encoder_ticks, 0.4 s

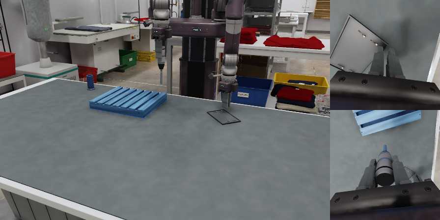R joints -25 38 19 82 -1 41 -59, 473 3 282, 0 -2 -100, -100 9 0, 33. L joints 20 56 45 84 -3 -4 54, 340 291 35, 1 0 -100, -95 33 -1, 12. Torso joints 843. Base. Camera 1628 515 532, -85 -36 -38, -39 92 0
1760,2479,2267,2982,2032,2512,1381,33,2277,2682,2559,2998,2014,1997,2664,12,843,0,0,2048

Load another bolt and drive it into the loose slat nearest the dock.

1756,2478,2265,2980,2035,2516,1383,0,2278,2683,2559,2998,2012,1997,2665,12,843,0,0,2048
